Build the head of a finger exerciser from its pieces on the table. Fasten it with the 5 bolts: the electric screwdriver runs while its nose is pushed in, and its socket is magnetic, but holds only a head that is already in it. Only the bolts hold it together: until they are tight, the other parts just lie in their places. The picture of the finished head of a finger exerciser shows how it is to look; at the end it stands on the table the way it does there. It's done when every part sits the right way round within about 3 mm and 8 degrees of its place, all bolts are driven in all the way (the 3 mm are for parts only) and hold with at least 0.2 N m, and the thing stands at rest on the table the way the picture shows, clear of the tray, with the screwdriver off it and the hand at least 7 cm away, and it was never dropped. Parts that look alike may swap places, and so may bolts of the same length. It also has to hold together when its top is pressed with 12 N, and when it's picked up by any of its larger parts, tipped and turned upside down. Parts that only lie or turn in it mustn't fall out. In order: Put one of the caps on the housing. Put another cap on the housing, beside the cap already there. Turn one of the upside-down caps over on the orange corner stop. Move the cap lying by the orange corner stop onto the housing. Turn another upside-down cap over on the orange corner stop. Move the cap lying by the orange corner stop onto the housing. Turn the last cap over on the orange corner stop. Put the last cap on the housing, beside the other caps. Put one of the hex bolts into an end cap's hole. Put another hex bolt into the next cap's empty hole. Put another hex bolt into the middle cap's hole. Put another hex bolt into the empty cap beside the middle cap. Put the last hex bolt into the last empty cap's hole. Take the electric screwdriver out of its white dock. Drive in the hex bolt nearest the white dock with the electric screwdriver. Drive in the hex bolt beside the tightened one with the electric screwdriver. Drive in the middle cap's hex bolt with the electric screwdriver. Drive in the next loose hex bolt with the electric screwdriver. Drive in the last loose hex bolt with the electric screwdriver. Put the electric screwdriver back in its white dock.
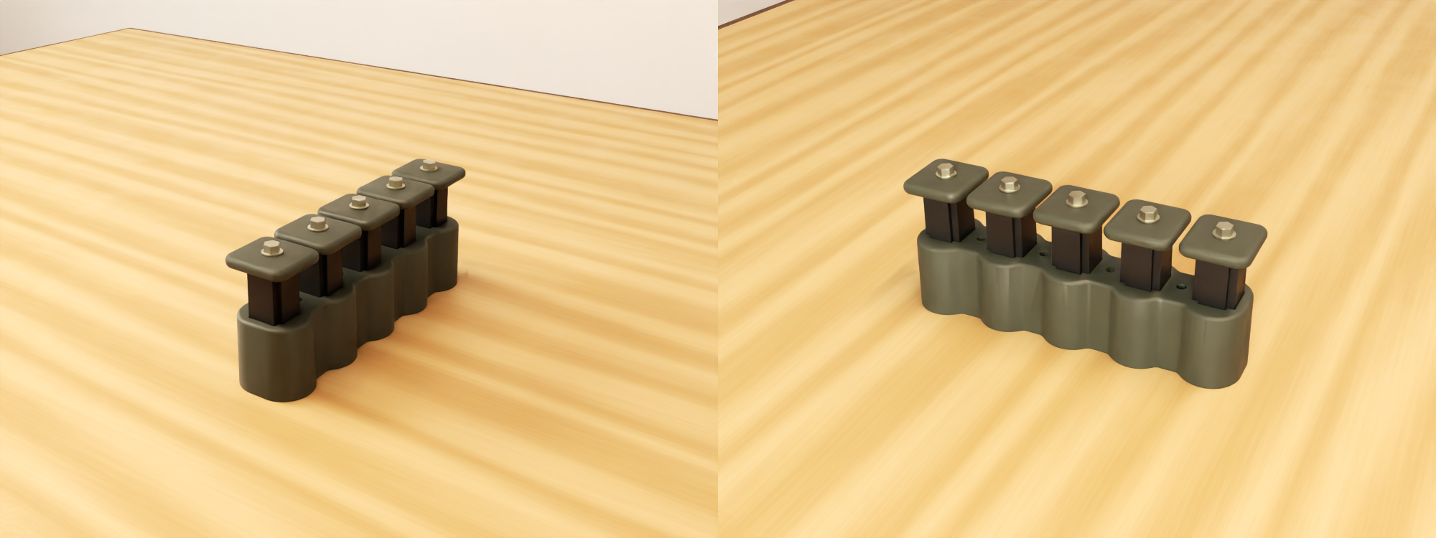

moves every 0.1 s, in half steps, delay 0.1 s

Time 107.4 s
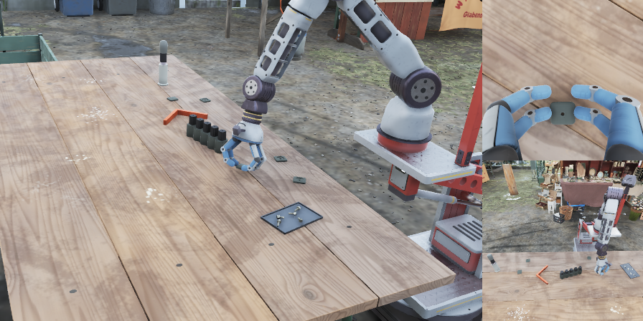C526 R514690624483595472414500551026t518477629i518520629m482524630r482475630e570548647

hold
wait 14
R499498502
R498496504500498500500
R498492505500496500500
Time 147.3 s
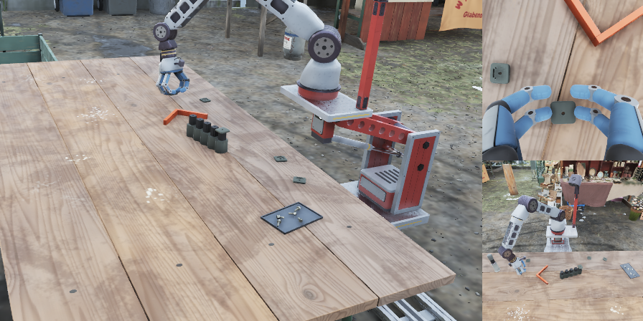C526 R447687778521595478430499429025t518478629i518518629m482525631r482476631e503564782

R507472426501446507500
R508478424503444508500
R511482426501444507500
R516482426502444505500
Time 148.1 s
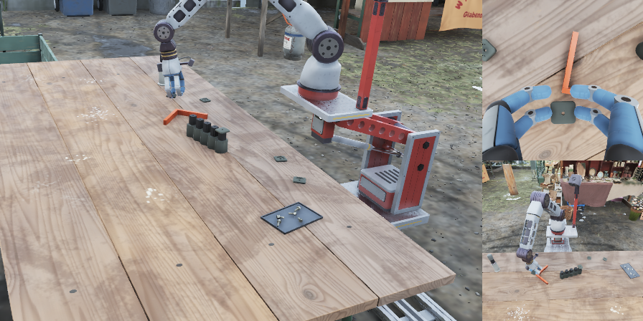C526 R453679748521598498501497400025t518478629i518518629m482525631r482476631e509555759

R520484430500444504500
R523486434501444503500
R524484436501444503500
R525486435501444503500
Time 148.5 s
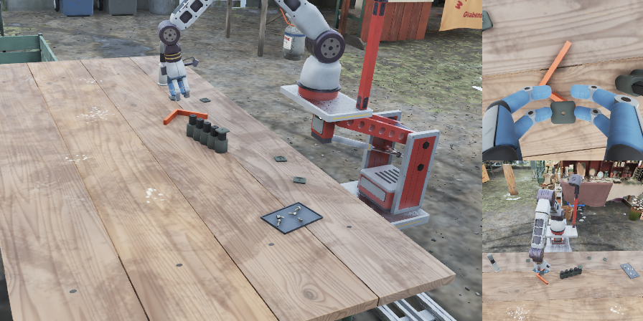C526 R458675733517598507545498411025t518478629i518518629m482525631r482476631e515551747

R528486434501444503500
R526484433501444503500
R529484432502444501500
R530486434502444501500
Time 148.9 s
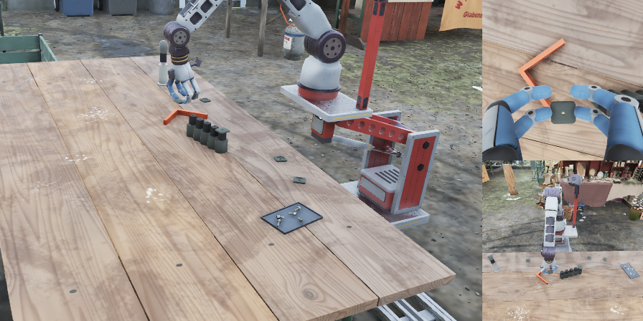C526 R463672720512598514576500435025t518478629i518518629m482525631r482476631e521547738

R533488436502442501500
R535488437502442501500
R537492438502444501500
R535494437502444501500
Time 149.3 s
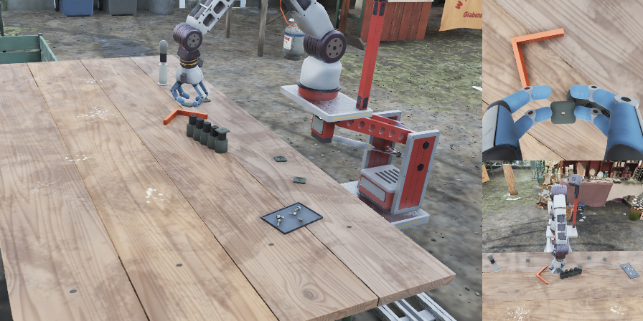C526 R469670708505598518594501466025t518478629i518518629m482525631r482476631e526545732

R535496437503444499500
R537498438504444500500
R540498441504444500500
R542498442504444500500
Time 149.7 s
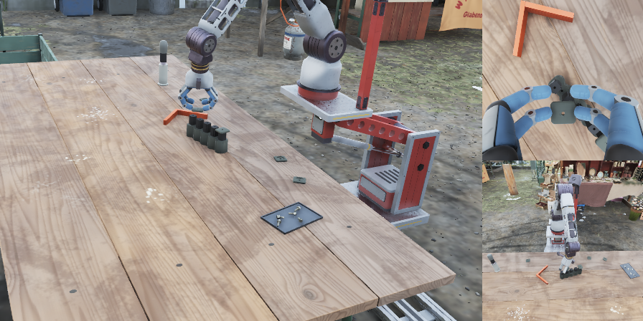C526 R477669696497598521600502505025t518478629i518518629m482525631r482476631e533544725

R543498445504444500500
R545500444504444500500
R545502448504446500500
R542504455503452499500
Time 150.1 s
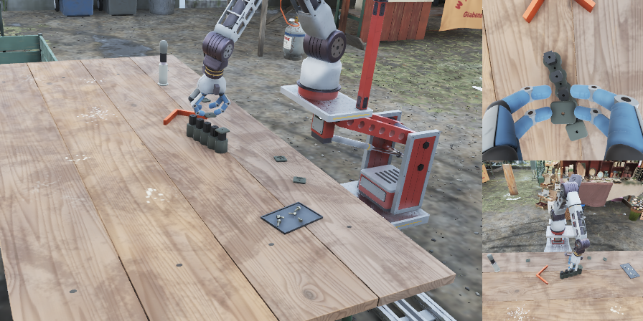C526 R485669684488597522590501544025t518478629i518518629m482525631r482476631e540542719

R533504465503462499500
R520502474502474501500
R511504485502486501500
hold
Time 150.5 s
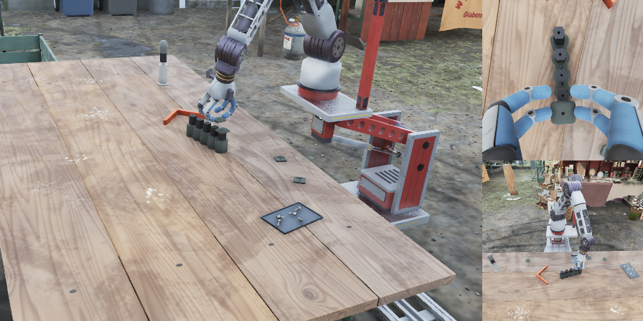C526 R491670677483596520576500565025t518478629i518518629m482525631r482476631e545542715

hold
hold
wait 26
R497500501503500499500
R495504502505500498500
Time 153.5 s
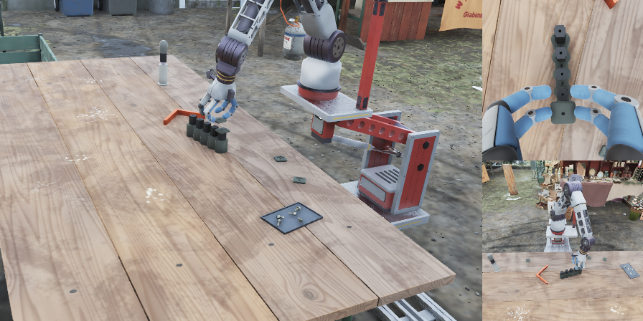C526 R491670677483596520576500565025t518478629i518518629m482525631r482476631e545542715

R490508507512500497500
R485512509520500496500
R485516509522498495500
R486518507520498496500
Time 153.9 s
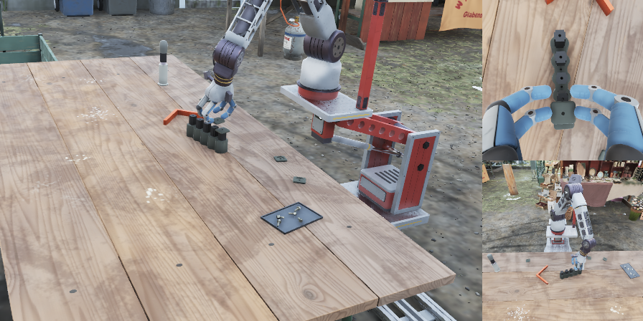C526 R490671679485595528576493565025t518478629i518518629m482525631r482476631e543545712

R490518507512500497500
R494516504508500497500
R497512501
R500508500
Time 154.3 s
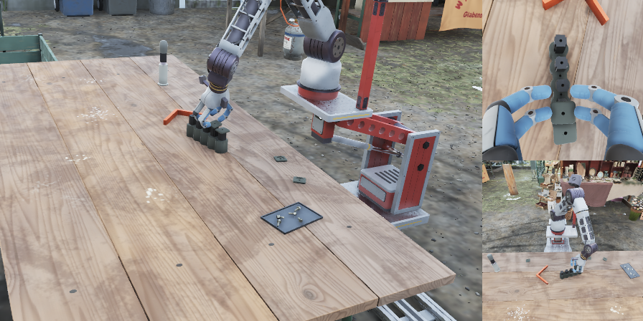C526 R488675680488592538575484564025t518478629i518518629m482525631r482476631e539551707

Ri500501500m500495498r500505498
R501502503t500499501i500503501m500497499r500503499
Ri500505502m500499500r500501500
R500500504i500505502
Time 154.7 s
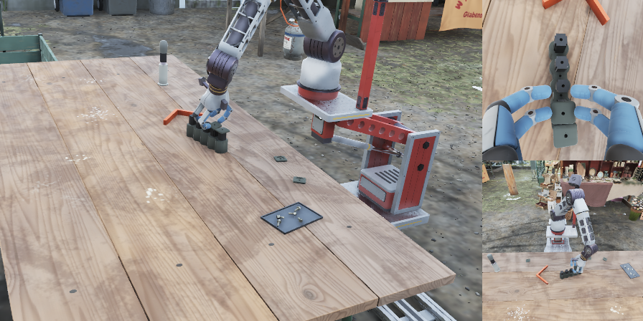C526 R488676681487592538575484564026t518477629i518519629m482525631r482476631e539551707

R500500504t500499501
R500500504
R500502504495500502500
R500502504489500504500
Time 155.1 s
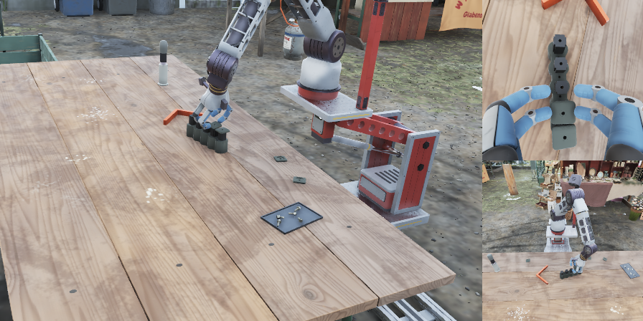C526 R488676681487592538575484564032t518476631i518524631m482525631r482476631e539551708

R501504503488500503500
R501504503486500502500m500498499
R500502500487500501500
R500502500489500500500
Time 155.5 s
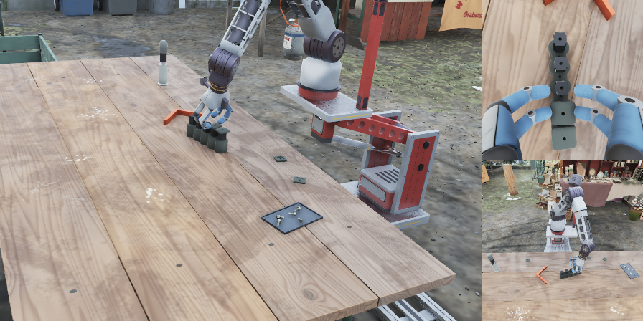C526 R488677682486594530575490565032t518476631i518524631m482525631r482475631e540548710

hold
R500500500498500499500r500502499
hold
hold
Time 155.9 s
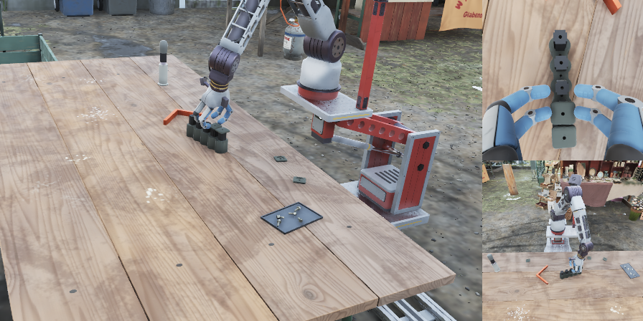C526 R488677682486596526575493566032t518476631i518524631m482525631r482475631e540547712

hold
Rt500498500i500502500m500500499r500500499
Rt500495500i500506500m500504500r500496499
Rt500493500i500507500m500507500r500493499
hold
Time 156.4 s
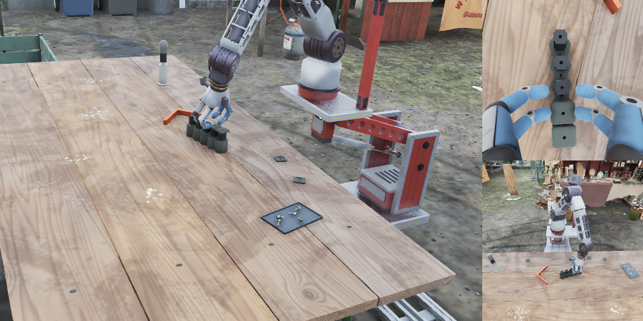C526 R488677682486596526575493566038t518473631i518527631m482526630r482474630e539547712

Ri500503500r500496500
hold
hold
R500498500
R500494500
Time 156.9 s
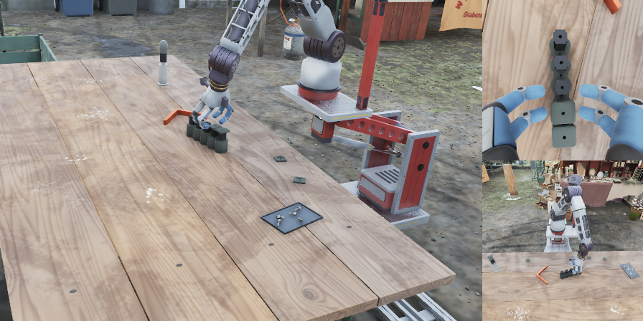C526 R488677682486596526575493566047t518469631i518531631m482531630r482469630e539547712

R503488499497500501500
R503480497493500501500
R506476496492500503500
R508478493492500503500
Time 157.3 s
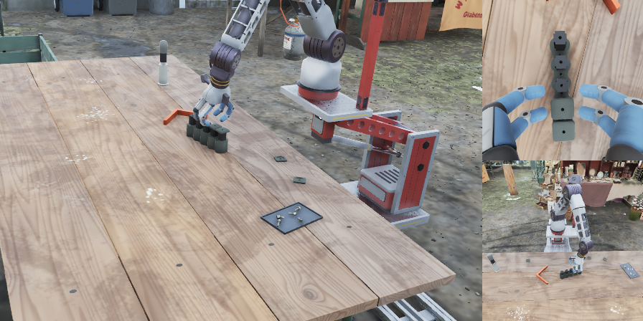C526 R488674681485596523575496566047t518469631i518531631m482531630r482469630e541545713

R509482491495500502500
R508488493496500500500
hold
hold
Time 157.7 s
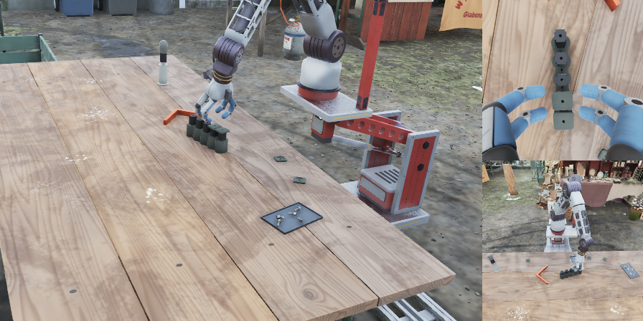C526 R490671680484597519575499566047t518469631i518531631m482531630r482469630e544542716

hold
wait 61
R503498499
R513498495501502503500
R526496490501506503500
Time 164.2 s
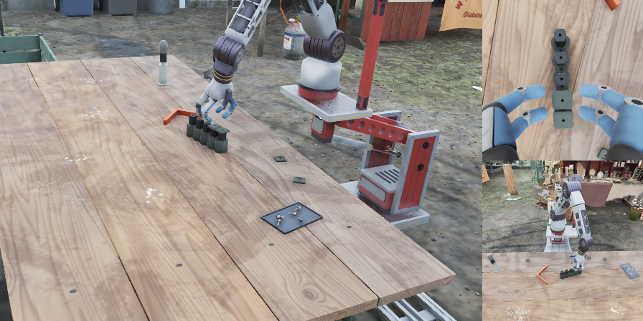C526 R490671679484597519575499566047t518469631i518531631m482531630r482469630e544542716

R547494484503512503500
R566492479505516502500
R588500474507520503500
R598508472506522505500
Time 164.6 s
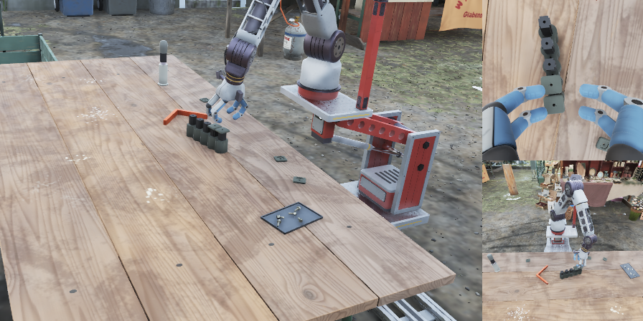C526 R501670676484596523581500559047t518469631i518531631m482531630r482469630e549541714

R604518468506522505500
R603526467507522503500
R598536467508522501500
R593542469505522502500
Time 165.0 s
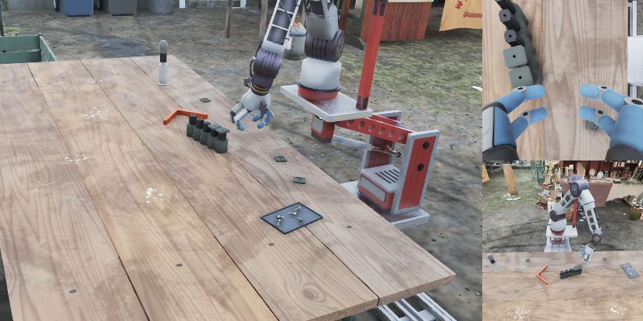C526 R524675669485594531590500544047t518469631i518531631m482531630r482469630e560543704

R593548469505522502500
R589550472506520501500
R577548475506518501500
R559542481504514500500
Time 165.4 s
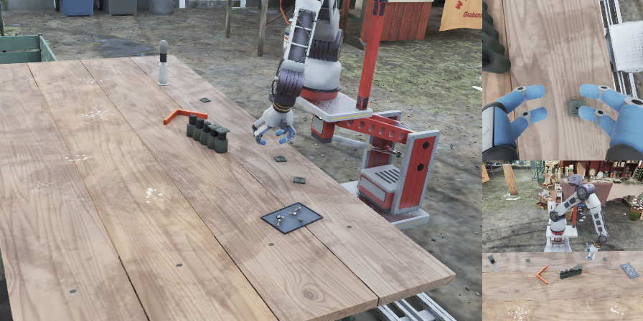C526 R541683665487592537595500532047t518469631i518531631m482531630r482469630e565548695

R541532488502510501500
R525524494
R511512496500502500500
R503504499
